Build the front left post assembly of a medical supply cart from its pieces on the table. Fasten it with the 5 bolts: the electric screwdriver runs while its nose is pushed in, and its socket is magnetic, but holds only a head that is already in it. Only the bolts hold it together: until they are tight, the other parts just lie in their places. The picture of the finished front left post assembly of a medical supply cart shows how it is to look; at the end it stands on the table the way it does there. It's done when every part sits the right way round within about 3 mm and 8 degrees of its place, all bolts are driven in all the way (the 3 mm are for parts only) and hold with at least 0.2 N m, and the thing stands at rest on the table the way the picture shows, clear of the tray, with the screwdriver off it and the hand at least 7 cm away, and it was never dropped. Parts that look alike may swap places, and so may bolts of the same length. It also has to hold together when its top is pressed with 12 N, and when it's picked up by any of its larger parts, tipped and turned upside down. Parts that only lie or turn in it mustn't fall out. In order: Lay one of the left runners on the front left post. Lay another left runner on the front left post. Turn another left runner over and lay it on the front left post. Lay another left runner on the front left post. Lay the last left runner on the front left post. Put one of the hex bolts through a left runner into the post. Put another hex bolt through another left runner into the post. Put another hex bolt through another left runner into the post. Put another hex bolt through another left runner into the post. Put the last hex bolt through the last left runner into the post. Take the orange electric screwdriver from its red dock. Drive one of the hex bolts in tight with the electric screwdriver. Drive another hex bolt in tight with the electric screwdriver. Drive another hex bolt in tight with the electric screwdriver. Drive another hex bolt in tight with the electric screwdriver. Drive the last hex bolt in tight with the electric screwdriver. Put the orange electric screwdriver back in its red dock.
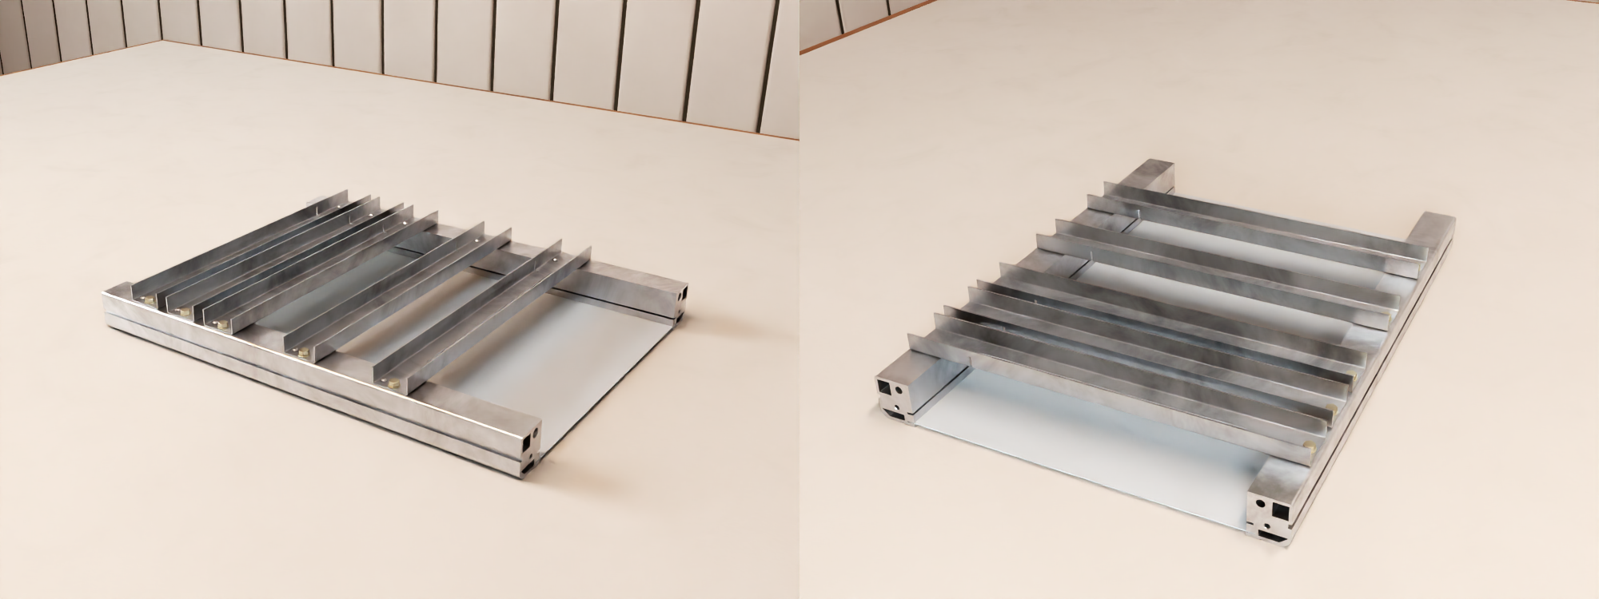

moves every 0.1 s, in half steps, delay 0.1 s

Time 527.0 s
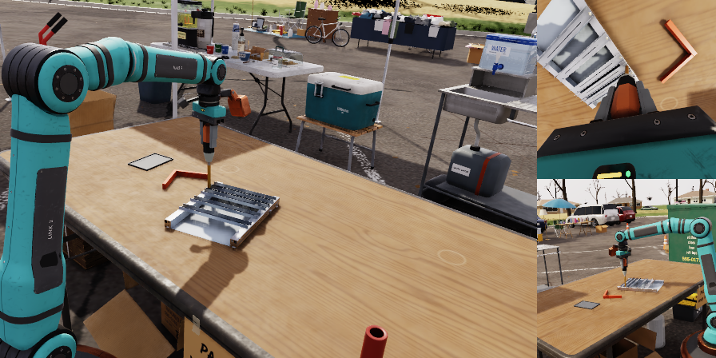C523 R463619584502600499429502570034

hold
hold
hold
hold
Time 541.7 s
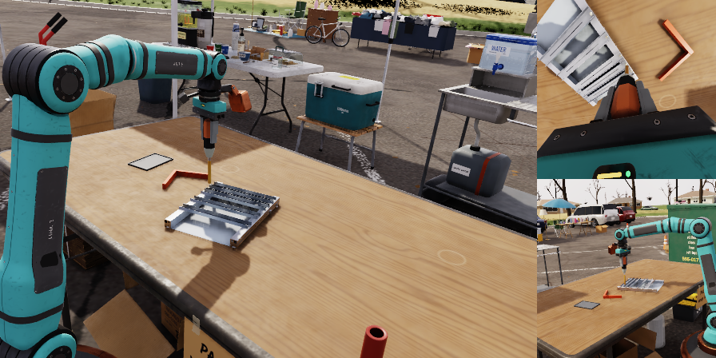C523 R463616585502600499429502570034

R498508493
R501508496
R501508498
R502506499
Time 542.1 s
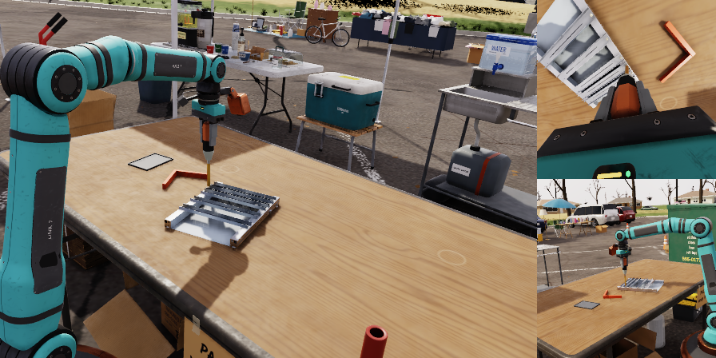C523 R463618584502600499429502570034

R502506499
R503506497
R501496498
hold
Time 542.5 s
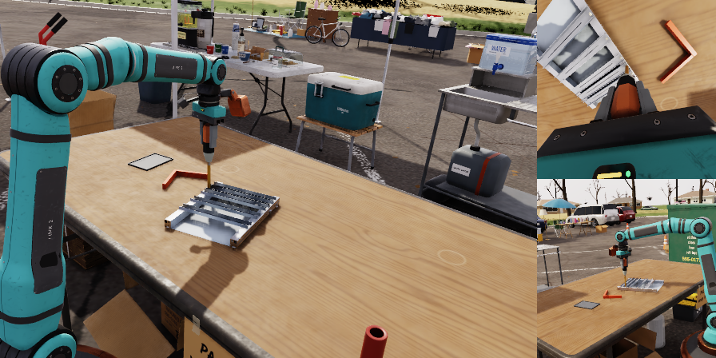C523 R463619584502600499429501570034

hold
hold
hold
hold
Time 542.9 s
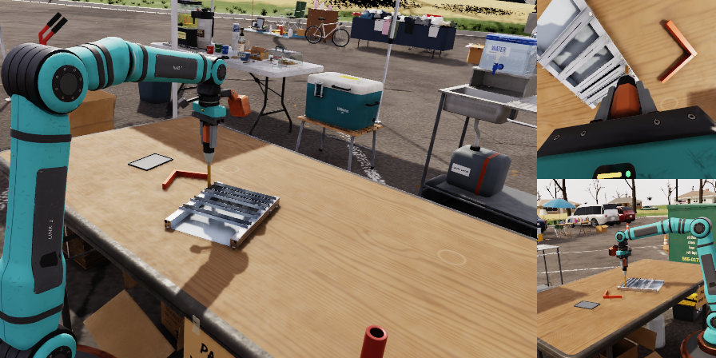C523 R463619584502600499429502570034

hold
hold
hold
hold
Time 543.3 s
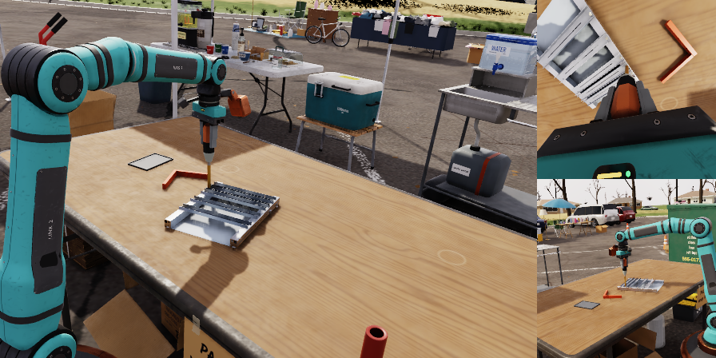C523 R463619584502600499429502570034

R499498496
R500502494
R498504493
R497506495
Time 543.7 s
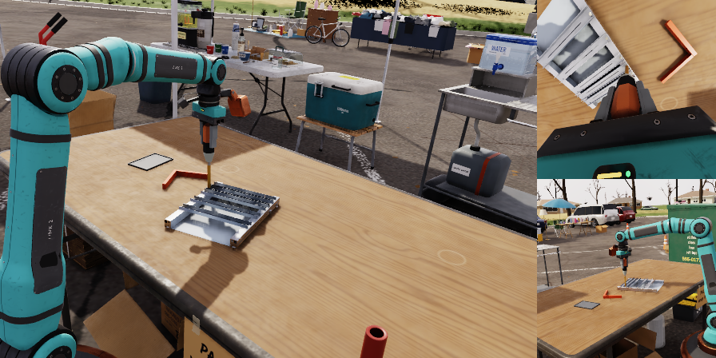C523 R463619584502600500429501570034

hold
R499506498
hold
hold
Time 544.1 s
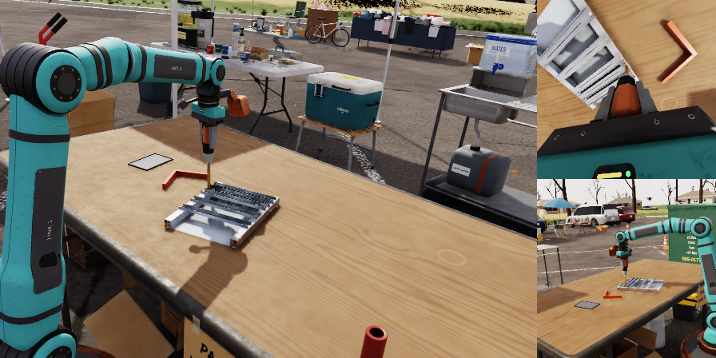C523 R463620583502600500429502570034

R499506496
hold
hold
hold
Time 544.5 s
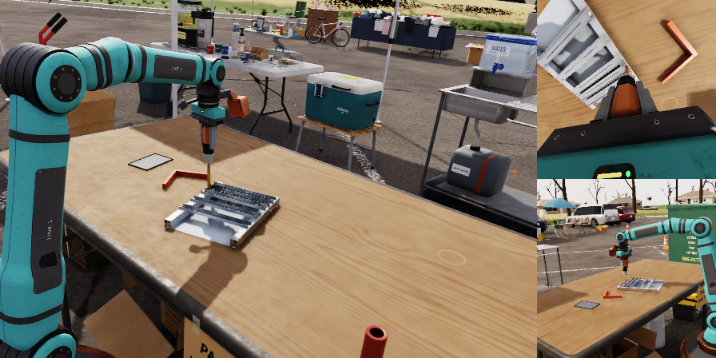C523 R463620583502600500429501570034

hold
hold
hold
hold
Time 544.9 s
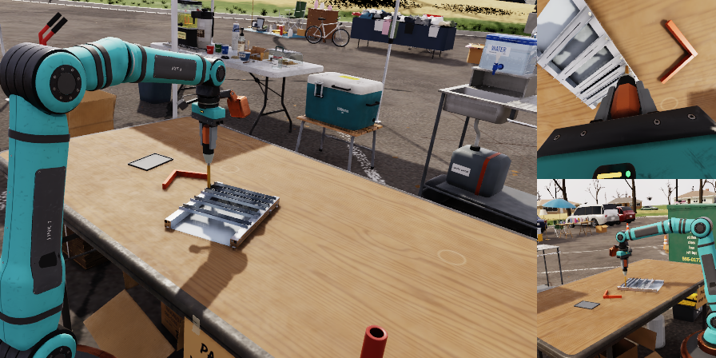C523 R463620583502600500429501570034

R499506496
hold
hold
hold
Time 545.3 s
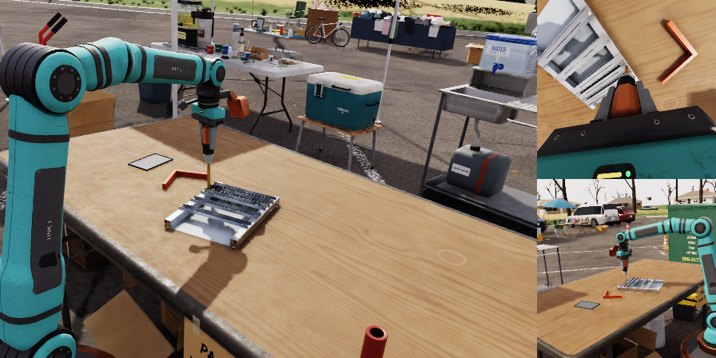C523 R463620583502600500429501570034

R499504498
hold
hold
hold
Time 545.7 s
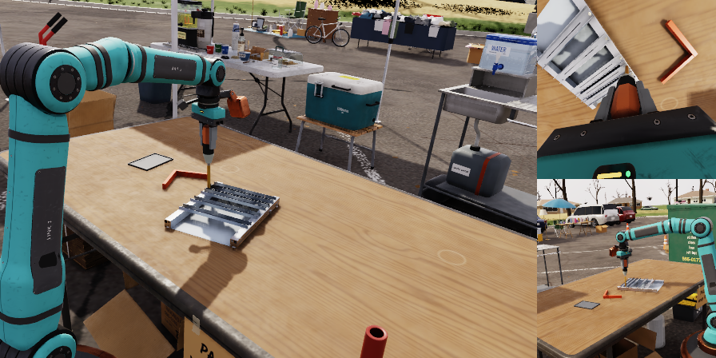C523 R463620583502600500429501570034

hold
hold
hold
hold
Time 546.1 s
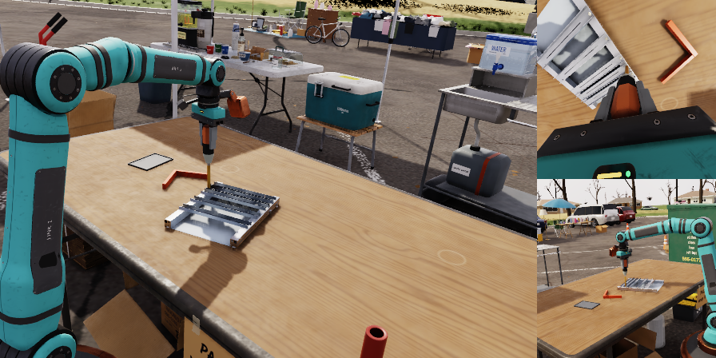C523 R463620583502600500429501570034

hold
hold
hold
hold
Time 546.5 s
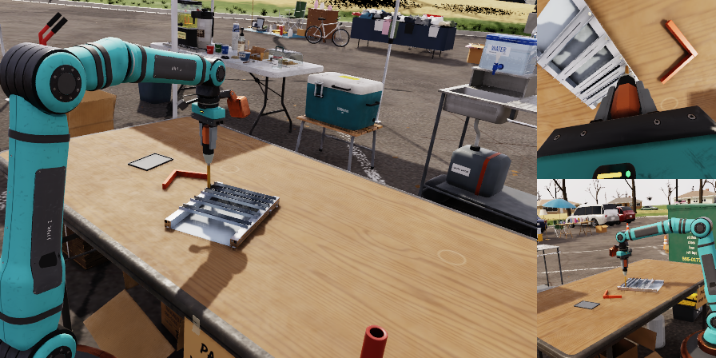C523 R463620583502600500429501570034

hold
hold
hold
R499502496
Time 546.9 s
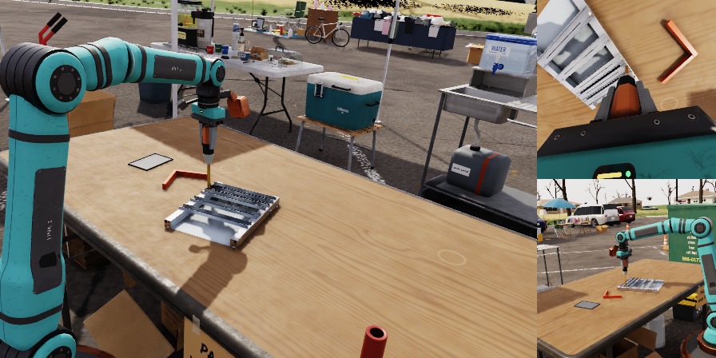C523 R463620583502600500429501570034

R499492496
R501480496
R502468499
R506462502
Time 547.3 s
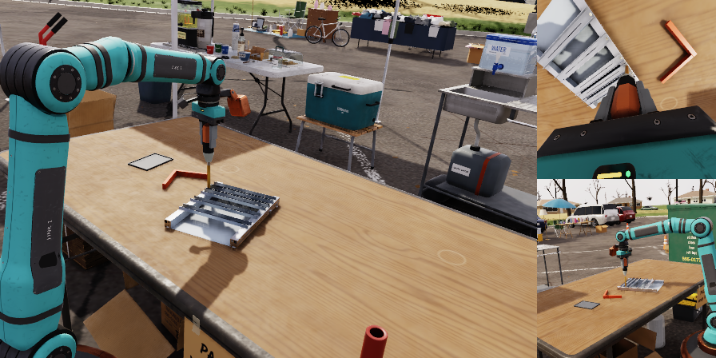C523 R463619583502600500429501570034

R508466509
R511478512
hold
hold
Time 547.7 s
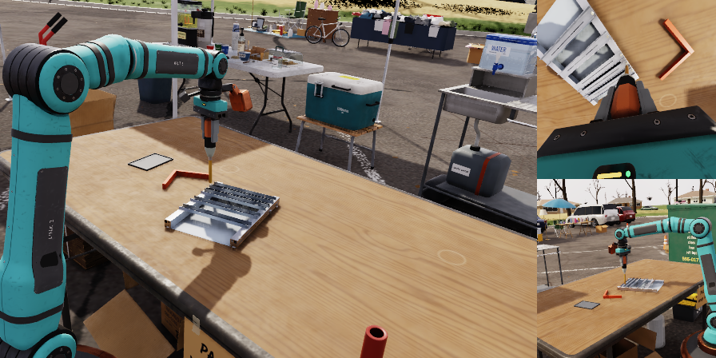C523 R464615585502600499429502570034

hold
R501494498
hold
hold
hold
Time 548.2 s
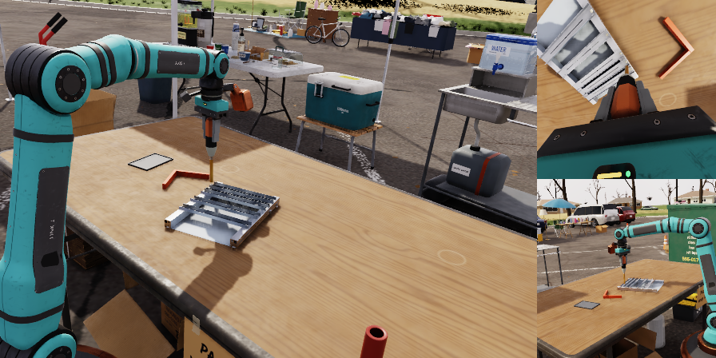C523 R465615585502600499429502570034

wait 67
R495498494
R492500491
R488502490
R489502488
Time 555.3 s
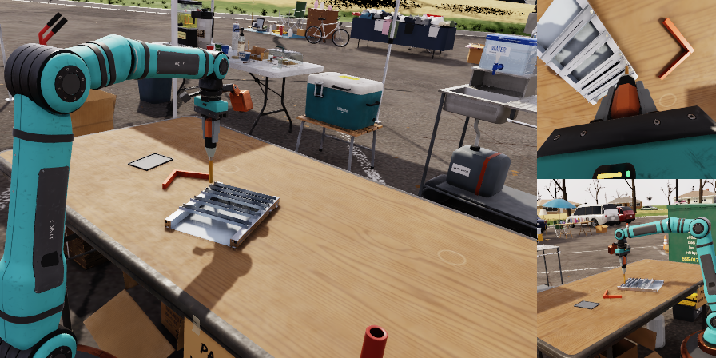C523 R464615585502600499429502570034

R491504489
R493506489
R494508492
R495510494
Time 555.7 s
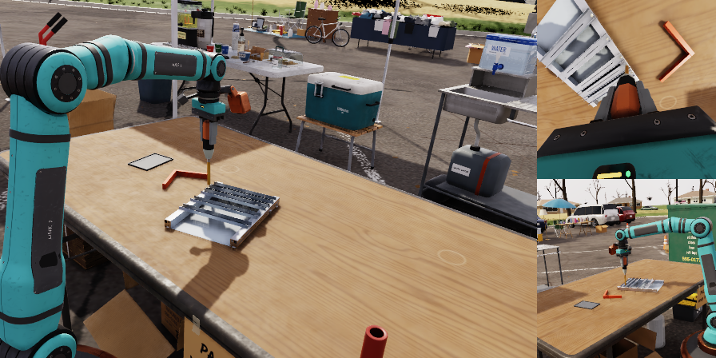C523 R463617584502600499429502570034

R497508497
R499506498
R499504498
R499504498
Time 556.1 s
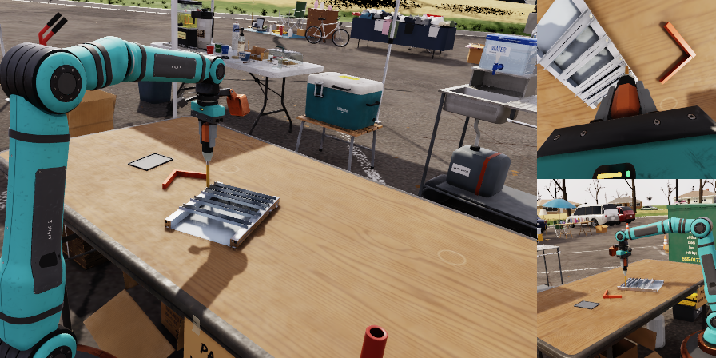C523 R462619583502600499429502570034

R499504498
R501496498
hold
R501494498
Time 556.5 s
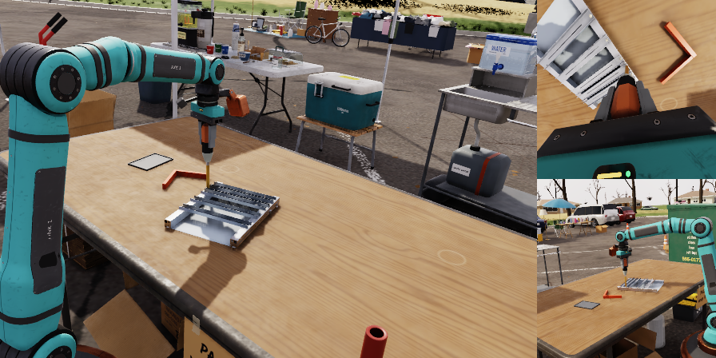C523 R462619583502600499429502570034

hold
hold
hold
hold
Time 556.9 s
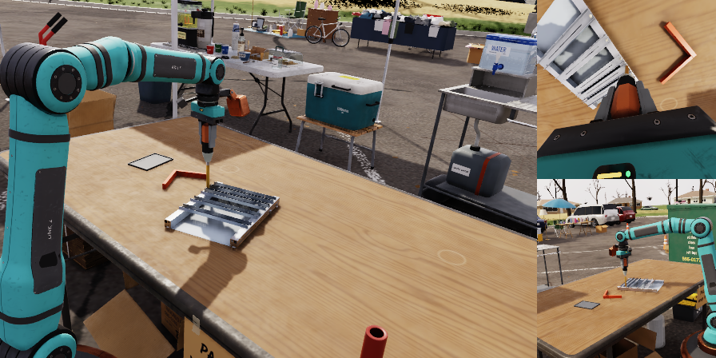C523 R462619583502600499429502570034

hold
hold
R501498498
R501502498
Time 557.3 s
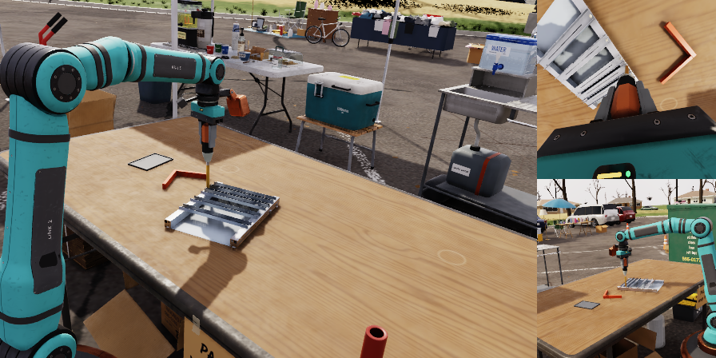C523 R462619583502600499429502570034

R501508498
R501512498
R501512498
hold
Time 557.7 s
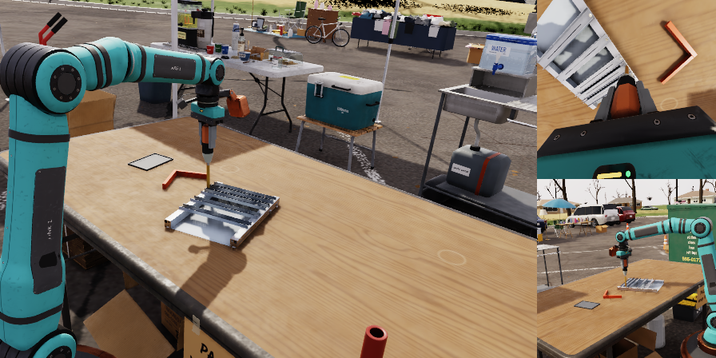C523 R462620583502600500429502570034

R499506498
hold
R497504497
R497506497
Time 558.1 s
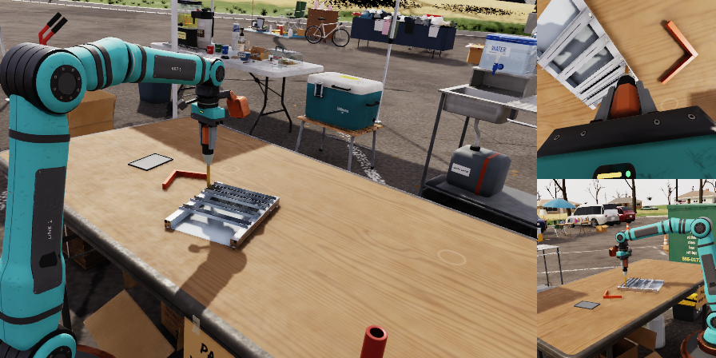C523 R462620583502600500429502570034

hold
R499506498
hold
R499506498
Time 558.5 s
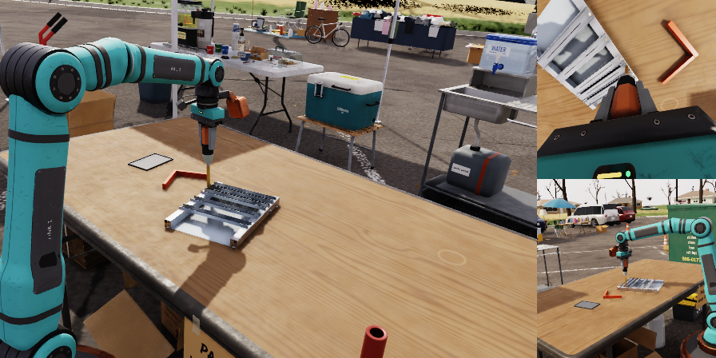C523 R462620583503600500429502570034

hold
hold
hold
R499506498
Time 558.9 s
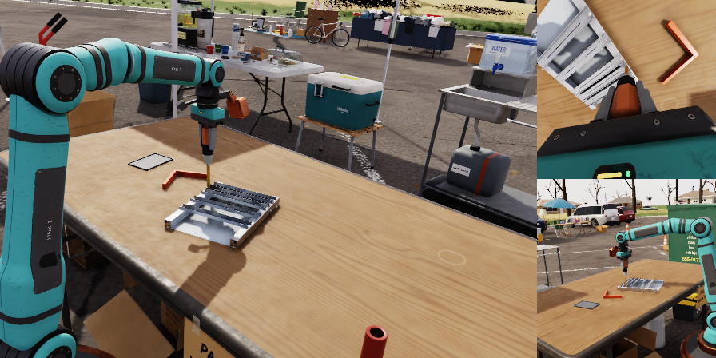C523 R462621583503600500429502570034

hold
hold
hold
hold
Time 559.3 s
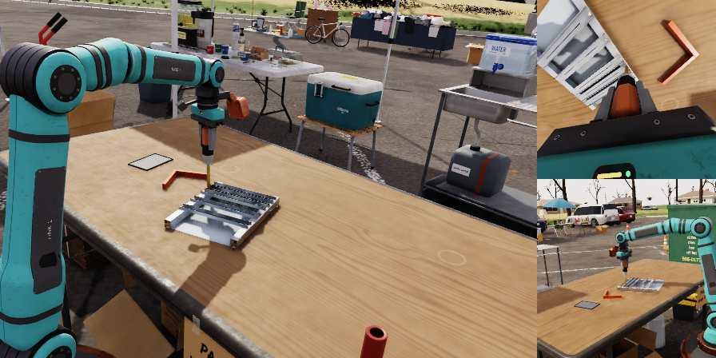C523 R462621583503600500429502570034

R497506497
hold
hold
R499504498
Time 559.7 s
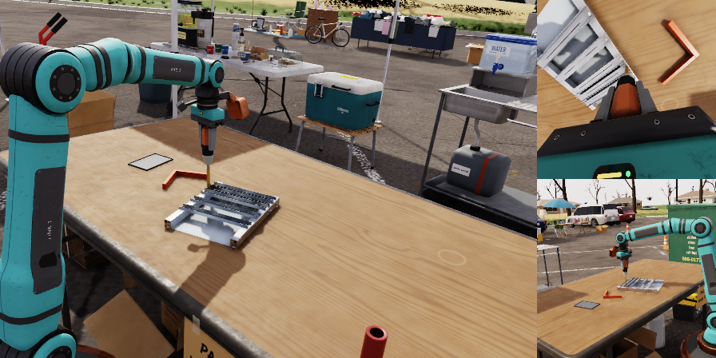C523 R462621583503600500429502570034

hold
hold
R499506498
hold
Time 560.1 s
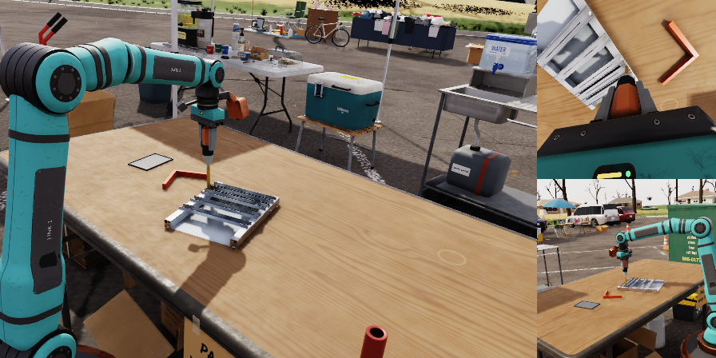C523 R462621583503600500428502570034

hold
hold
hold
hold
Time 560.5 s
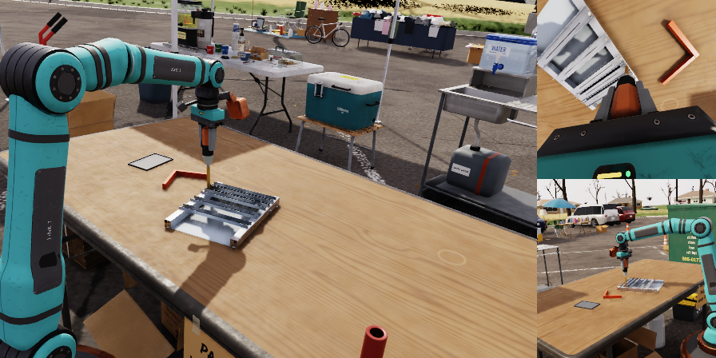C523 R462621583503600500429502570034

hold
hold
R499498498
R499488498
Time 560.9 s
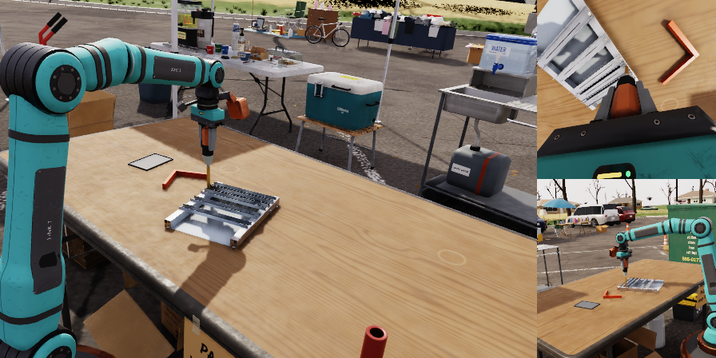C523 R462621583503600500429502570034

R499474498
R497460497
R495456488
R494460473
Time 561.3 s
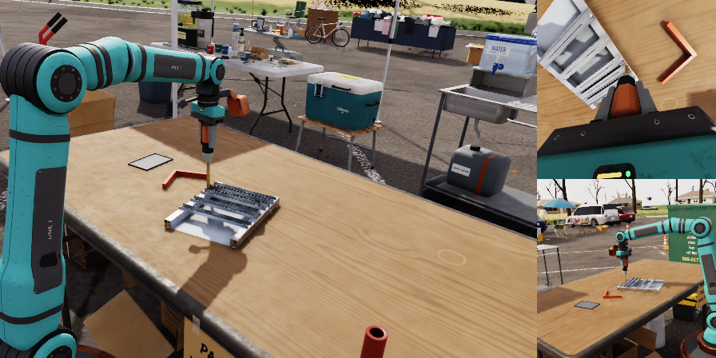C523 R462618583502600499429502570034

R493476467
R493488467
R494496477
hold
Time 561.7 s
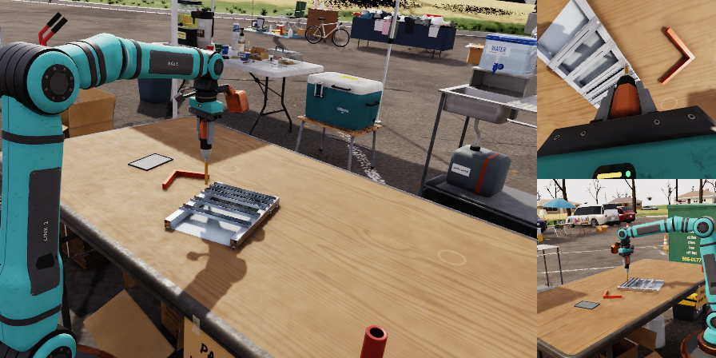C523 R461615579502600500429502570034

R498498493
hold
hold
hold
hold
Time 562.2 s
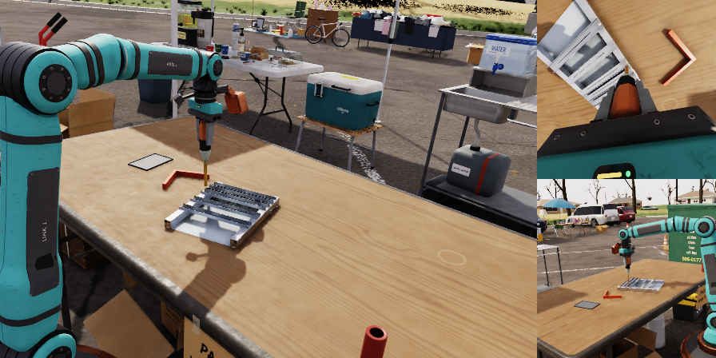C523 R461615578502600499429502570034

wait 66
R499496496
R498498493
R495500490
R493502489
R493506489
R495508490
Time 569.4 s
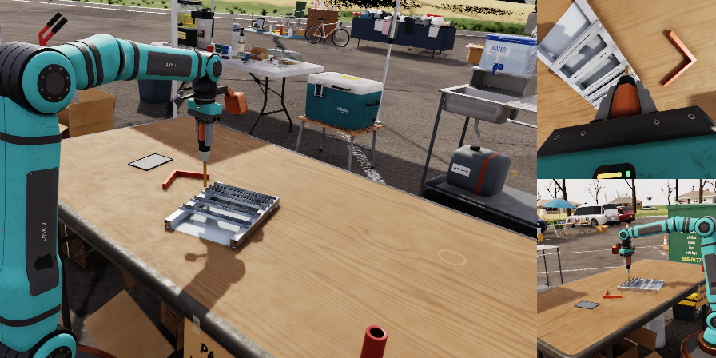C523 R460616577502600499429502570034

R496508493
R497508495
R499506498
R499504498
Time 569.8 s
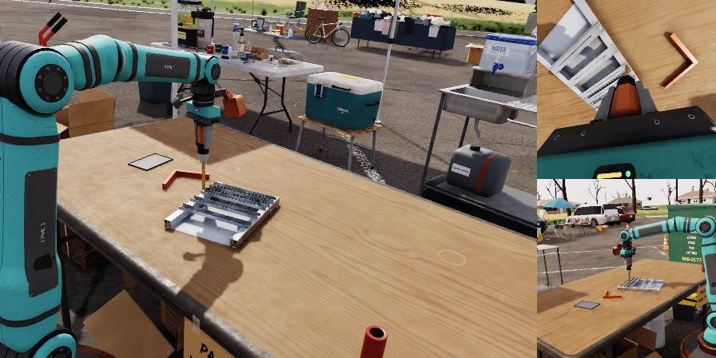C523 R459618576502600499429502570034

R499504498
R499504498
R499504498
R499496498
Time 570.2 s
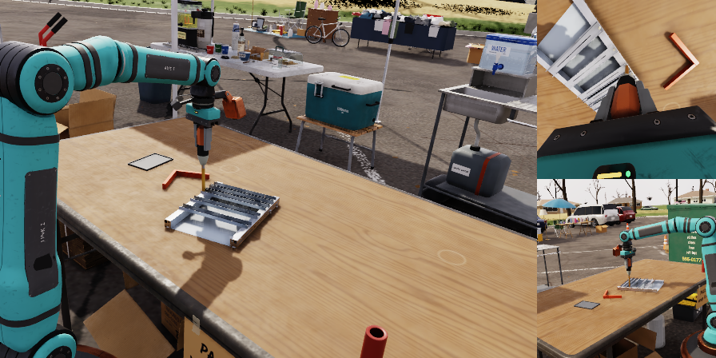C523 R459619576502600499429502570034

hold
R501494498
hold
hold
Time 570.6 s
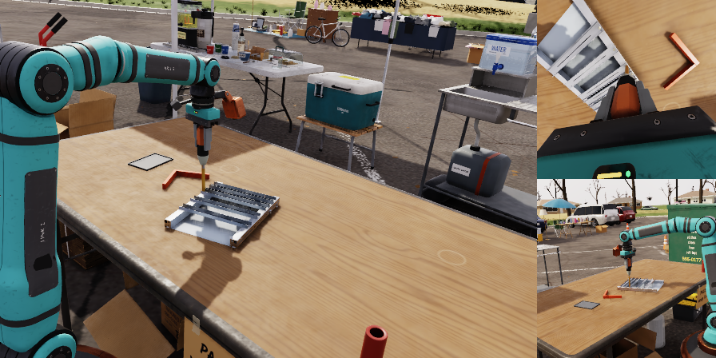C523 R459619576502600499429502570034

hold
hold
hold
hold
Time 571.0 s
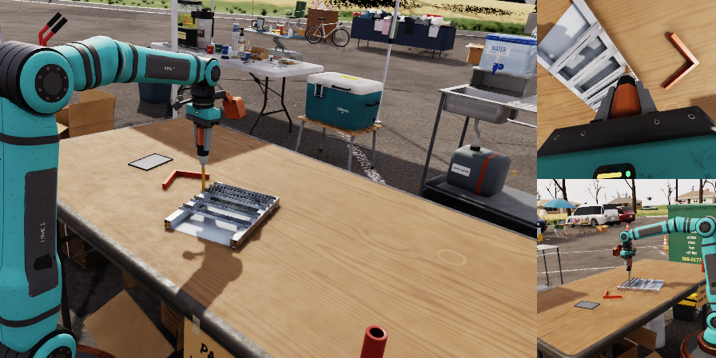C523 R459619576502600499429502570034

R499496498
R499502498
R499506498
R499510498
R499512498
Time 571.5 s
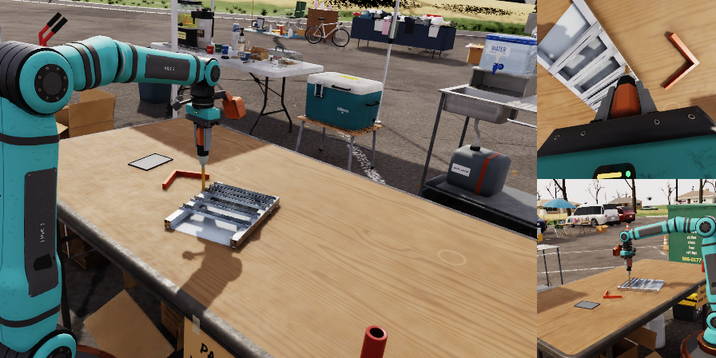C523 R459619576502600500429502570034

hold
R499506498
hold
R499504498
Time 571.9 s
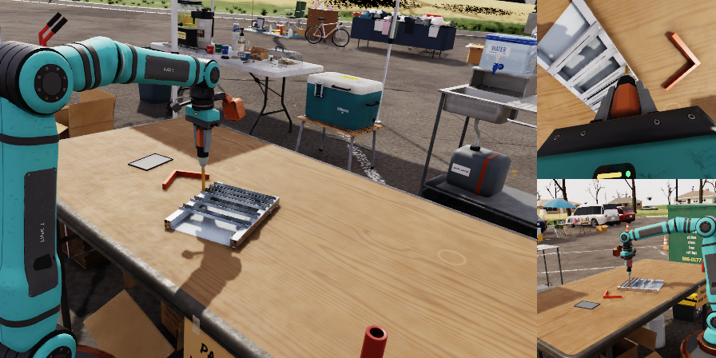C523 R459620576502600500429502570034

R499506498
hold
hold
hold
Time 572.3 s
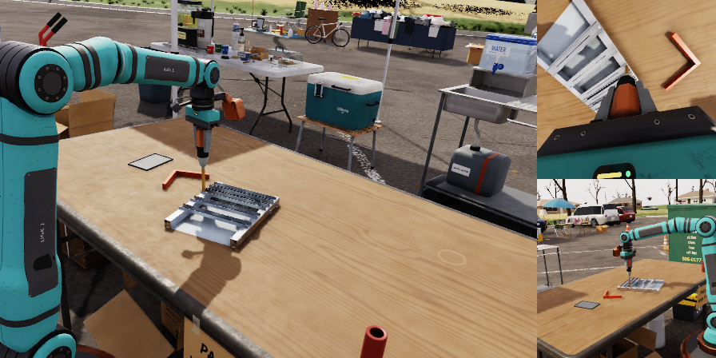C523 R459620576502600500429502570034

R499506498
hold
hold
hold
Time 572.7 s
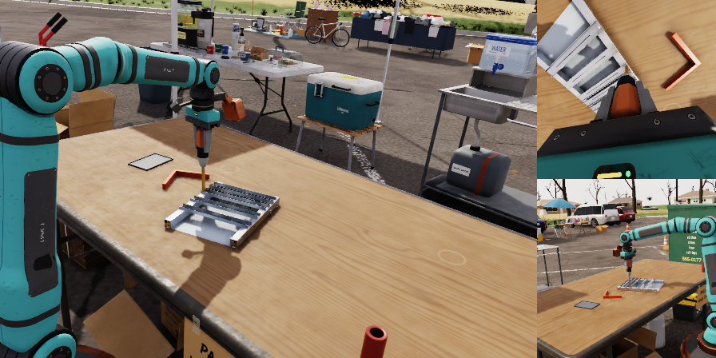C523 R459621576502600500429502570034

hold
hold
hold
R499504498
